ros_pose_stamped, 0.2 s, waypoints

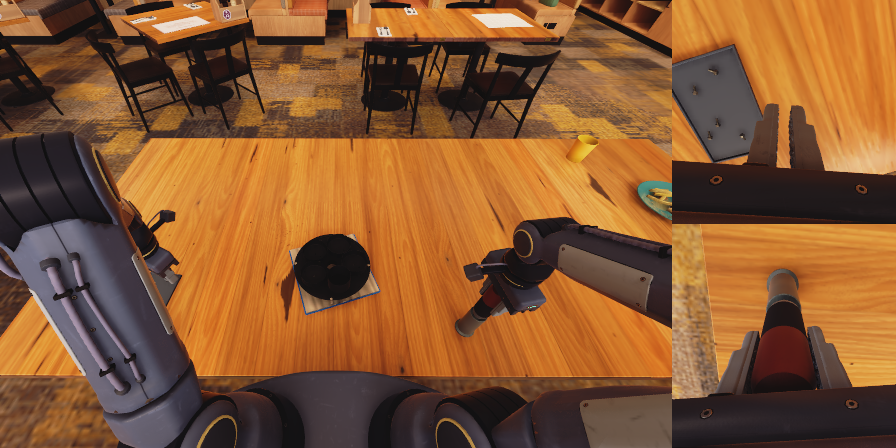R 298 -331 172, 2 -7 -100, 99 16 1, 37. L 392 422 103, 0 -1 -100, -46 -89 1, 8. Base. Head 0 50. Camera 49 0 728, 64 0 -77, 0 -100 0
right_pose: {position: {x: 0.2980, y: -0.3312, z: 0.1715}, orientation: {x: 0.647, y: 0.761, z: -0.018, w: 0.031}}
right_gripper: {position: 0.0373}
left_pose: {position: {x: 0.3918, y: 0.4223, z: 0.1031}, orientation: {x: 0.972, y: -0.235, z: 0.001, w: 0.006}}
left_gripper: {position: 0.0085}
base: {forward: 0.0000, left: 0.0000, turn_left: 0.000}
head: {pan: 0.001, tilt: 0.878}

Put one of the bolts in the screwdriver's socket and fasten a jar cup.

right_pose: {position: {x: 0.2980, y: -0.3311, z: 0.1720}, orientation: {x: 0.647, y: 0.762, z: -0.018, w: 0.030}}
right_gripper: {position: 0.0006}
left_pose: {position: {x: 0.3887, y: 0.4682, z: 0.0905}, orientation: {x: 0.980, y: -0.197, z: -0.001, w: 0.002}}
left_gripper: {position: 0.0092}
base: {forward: 0.0000, left: 0.0001, turn_left: 0.000}
